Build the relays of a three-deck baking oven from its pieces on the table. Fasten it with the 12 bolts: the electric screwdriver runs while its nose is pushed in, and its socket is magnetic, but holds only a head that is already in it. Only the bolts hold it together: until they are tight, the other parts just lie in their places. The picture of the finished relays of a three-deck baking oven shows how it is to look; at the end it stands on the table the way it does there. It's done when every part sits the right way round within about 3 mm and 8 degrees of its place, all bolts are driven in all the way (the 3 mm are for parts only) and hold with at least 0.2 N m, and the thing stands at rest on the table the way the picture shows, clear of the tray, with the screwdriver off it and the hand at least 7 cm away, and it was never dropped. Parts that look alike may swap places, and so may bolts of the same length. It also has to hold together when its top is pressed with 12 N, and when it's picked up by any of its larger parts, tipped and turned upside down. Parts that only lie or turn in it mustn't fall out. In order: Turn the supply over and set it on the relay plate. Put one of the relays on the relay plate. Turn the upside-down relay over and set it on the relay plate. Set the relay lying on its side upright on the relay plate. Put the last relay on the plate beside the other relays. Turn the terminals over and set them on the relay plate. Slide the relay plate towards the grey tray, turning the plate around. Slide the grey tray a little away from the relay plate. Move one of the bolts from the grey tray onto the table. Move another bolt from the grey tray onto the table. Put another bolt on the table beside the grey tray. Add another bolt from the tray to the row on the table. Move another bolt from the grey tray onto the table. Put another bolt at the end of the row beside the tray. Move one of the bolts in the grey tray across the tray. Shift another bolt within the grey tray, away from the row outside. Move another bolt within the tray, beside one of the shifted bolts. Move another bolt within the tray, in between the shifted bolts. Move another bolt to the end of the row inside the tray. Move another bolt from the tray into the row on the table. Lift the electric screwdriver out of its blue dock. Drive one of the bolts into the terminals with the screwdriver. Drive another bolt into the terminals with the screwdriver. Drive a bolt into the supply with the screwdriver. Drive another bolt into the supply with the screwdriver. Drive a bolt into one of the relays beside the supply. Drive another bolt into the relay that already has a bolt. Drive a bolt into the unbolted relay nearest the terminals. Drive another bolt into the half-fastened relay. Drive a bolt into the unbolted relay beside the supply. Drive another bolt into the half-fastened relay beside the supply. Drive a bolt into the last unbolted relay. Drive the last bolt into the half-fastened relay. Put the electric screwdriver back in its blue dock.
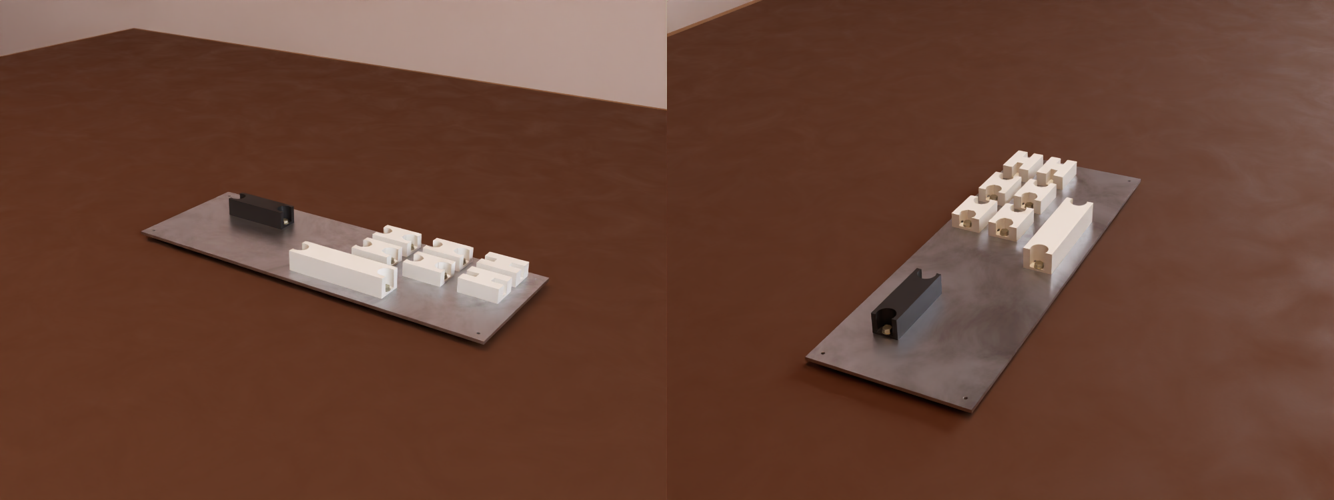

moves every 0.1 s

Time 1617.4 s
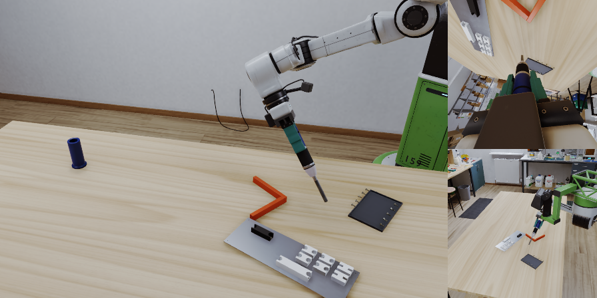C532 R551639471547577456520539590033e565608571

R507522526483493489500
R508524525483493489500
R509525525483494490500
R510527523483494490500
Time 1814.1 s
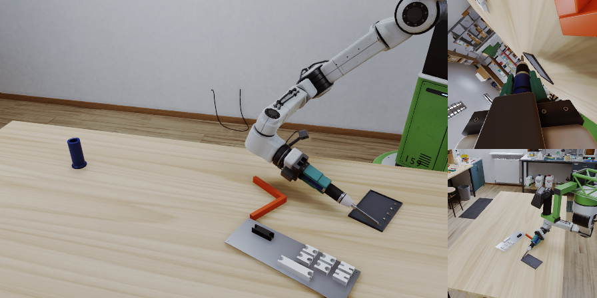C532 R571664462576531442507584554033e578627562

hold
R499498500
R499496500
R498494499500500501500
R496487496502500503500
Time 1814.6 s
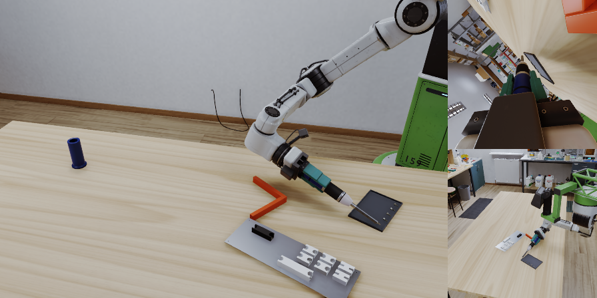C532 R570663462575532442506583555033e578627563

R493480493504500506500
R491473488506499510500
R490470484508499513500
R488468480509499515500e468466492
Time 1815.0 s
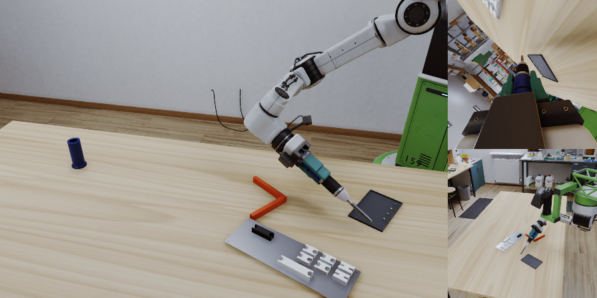C532 R566652457569550448492577564033e570619562

R488469478510499516500
R489471476510499516500
R490474475510500516500
R490477475510499516500
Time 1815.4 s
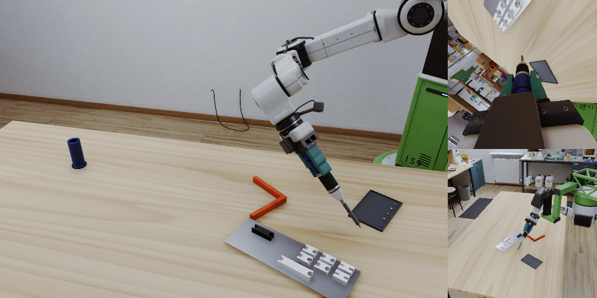C532 R561641446554573459474561575033e556603554

R490479474510499516500
R492481474510499516500
R493483474510499516500
R494486473511498516500e486462456
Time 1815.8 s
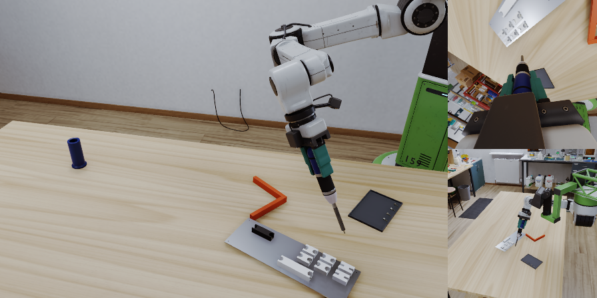C532 R557633435535589473460541582033e547588539

R494488472511498516500
R494491472511499516500
R495493472510499516500
R497498473510498514500
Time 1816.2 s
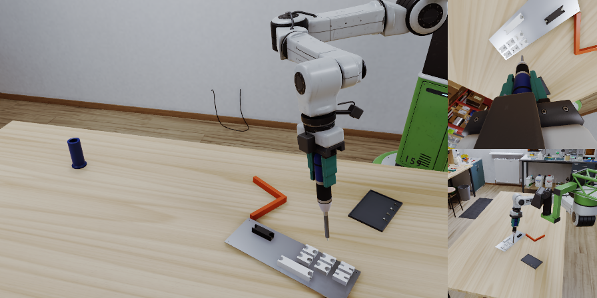C532 R555631423514598489452516586033e545574518

R497501475509498513500
R498504481507499510500
R498506488505500507500
R499508494502500504500e504497487
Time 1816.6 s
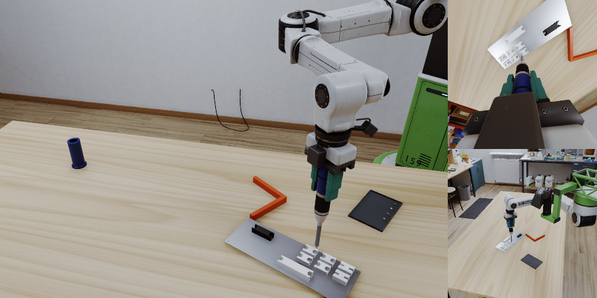C532 R554633416501600499450501586033e548570503

R500508497
R500506500
R500505501
R500500500501500500500
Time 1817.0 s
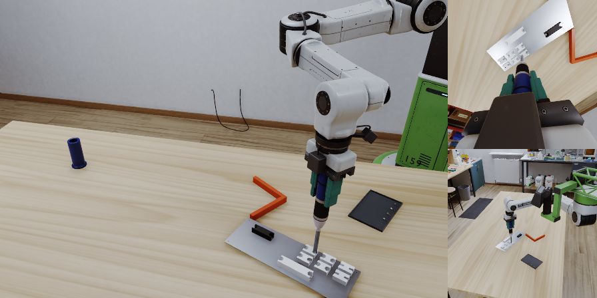C532 R554636416500600499449501586033e548571502

hold
hold
hold
hold
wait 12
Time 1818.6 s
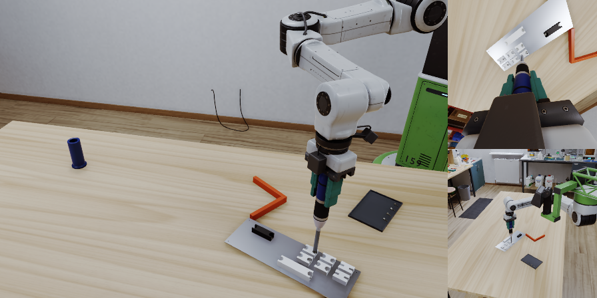C532 R554636416500600500449500586033e548571501

hold
hold
hold
hold
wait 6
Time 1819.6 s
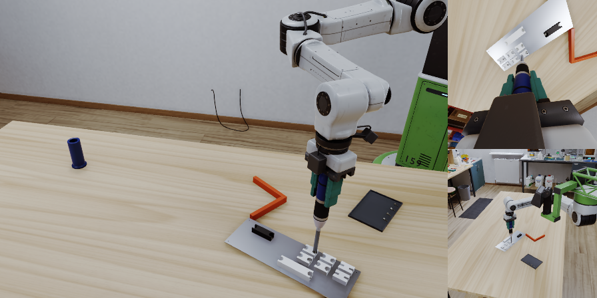C532 R554636416500600500449500586033e548571501

hold
hold
hold
hold
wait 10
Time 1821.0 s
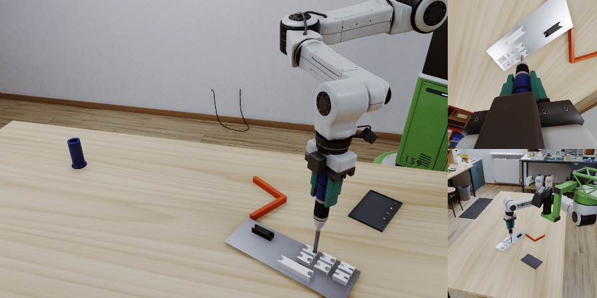C532 R554636416500600500449500586033e548571501

hold
hold
hold
hold
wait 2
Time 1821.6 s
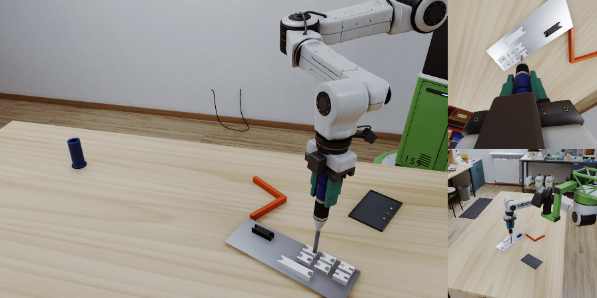C532 R554636416500600500449500586033e548571501

hold
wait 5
R500499500
R501500499
hold
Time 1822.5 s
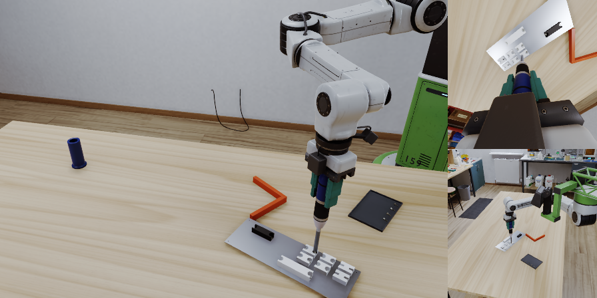C532 R554637415500600500449500586033e548571501

R501500499
R500501500
R500502500
R500502500
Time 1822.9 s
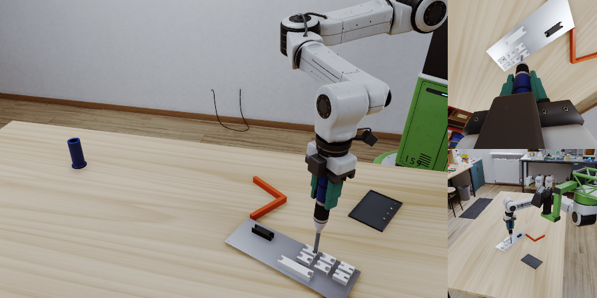C532 R554637415500600500449500586033e549571501

R500503500
R501505500
R501507500
R501507500
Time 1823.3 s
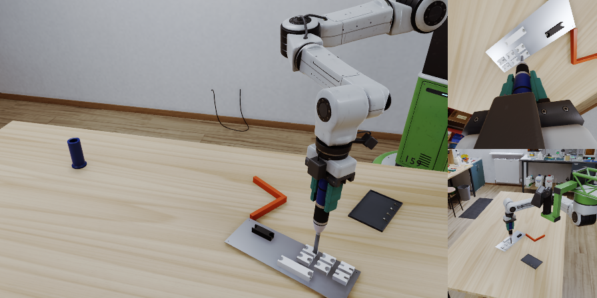C532 R554639415500600500449500586033e549572501

R500504500
R500504501
R501504501
hold
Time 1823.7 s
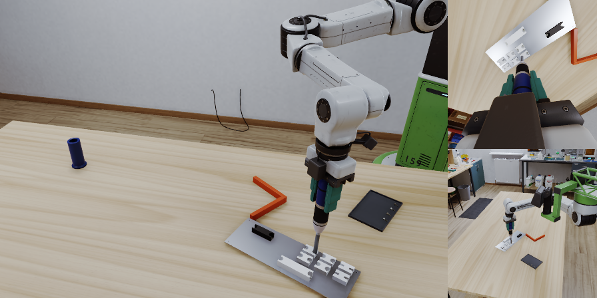C532 R554639415500600500449500586033e549573501

R501504500
hold
hold
hold
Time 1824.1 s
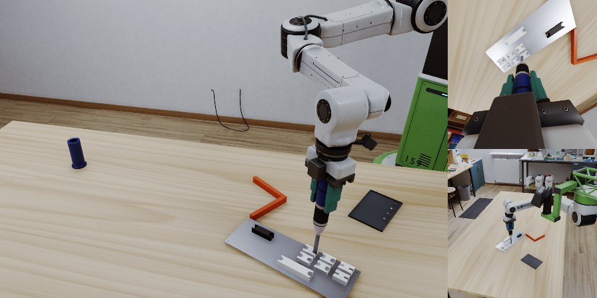C532 R554640415500600500449500586033e549573501

hold
hold
hold
hold
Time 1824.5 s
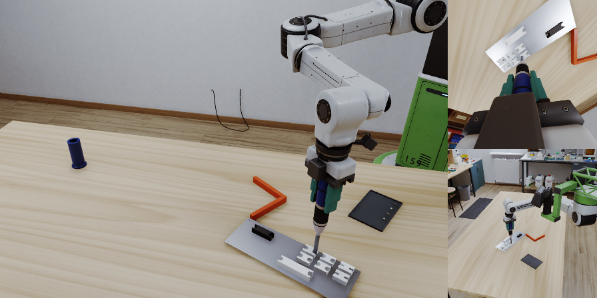C532 R554640415500600500449500586033e549573501

hold
hold
hold
R500504501
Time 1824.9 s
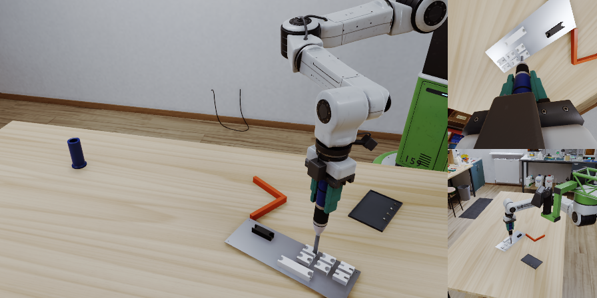C532 R554640415500600500449500586033e549573501

hold
hold
hold
hold
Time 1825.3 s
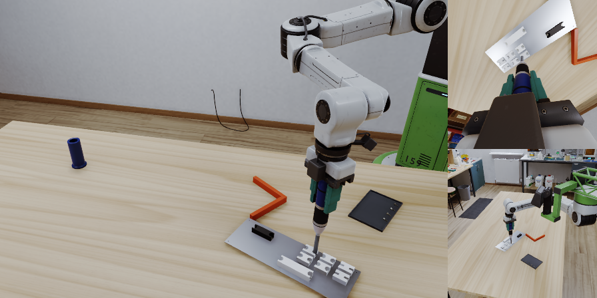C532 R554640415500600500449500586033e549573501

hold
R501503500
hold
hold
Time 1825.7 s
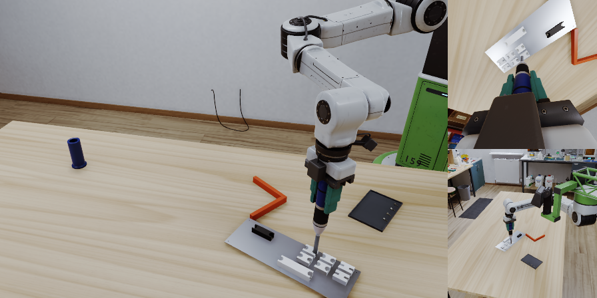C532 R554640415500600500449500586033e549573501

hold
hold
hold
R500503500
